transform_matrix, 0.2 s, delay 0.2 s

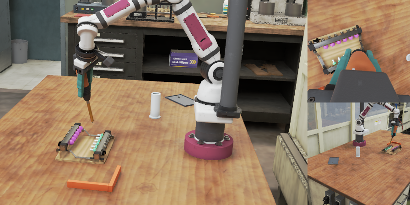R 433 37 204, 11 -36 -93, -43 -86 28, 32. Camera 150 1472 652, 3 -95 -31, -100 -5 5
matrix: 0.896 -0.429 0.112 0.433 -0.367 -0.859 -0.356 0.037 0.249 0.278 -0.928 0.204; gripper: 0.032

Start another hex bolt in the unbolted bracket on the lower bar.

matrix: 0.787 -0.584 0.197 0.382 -0.536 -0.807 -0.248 0.123 0.304 0.090 -0.948 0.187; gripper: 0.000
